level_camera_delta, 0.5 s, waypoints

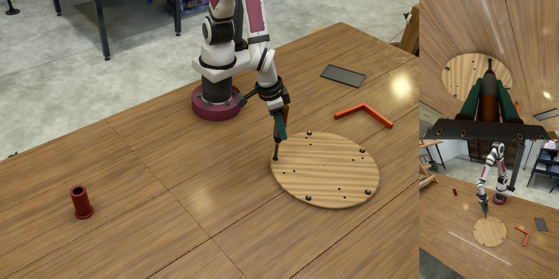R 203 746 871, 31 95 4, -13 0 99, 32. Camera 867, 0 67 75, 100 -1 0

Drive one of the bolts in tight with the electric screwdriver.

R501503500500500500468
